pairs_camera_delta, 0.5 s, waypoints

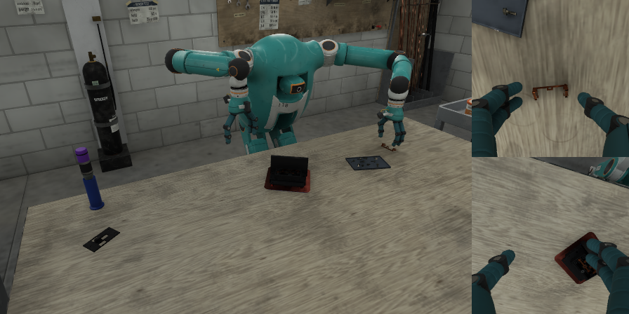R 17 -80 1166, 3 88 47, 74 -33 58, 99, tips 0 -59 145, 12 58 147, -12 58 147. L 663 -82 1407, 3 89 46, -31 -43 85, 77, tips 0 47 146, 12 -46 147, -12 -47 147. Base. Camera 664, -3 -88 -47

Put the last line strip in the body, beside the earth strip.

R: position x=+0 y=+0 z=+0 grip=+1 thumb thumb_x=+0 thumb_y=+0 thumb_z=+0 index index_x=+0 index_y=+0 index_z=+0 middle middle_x=+0 middle_y=+0 middle_z=+0 | L: position x=+5 y=+32 z=+18 grip=-1 thumb thumb_x=+0 thumb_y=+0 thumb_z=+0 index index_x=+0 index_y=+0 index_z=+0 middle middle_x=+0 middle_y=+1 middle_z=-1
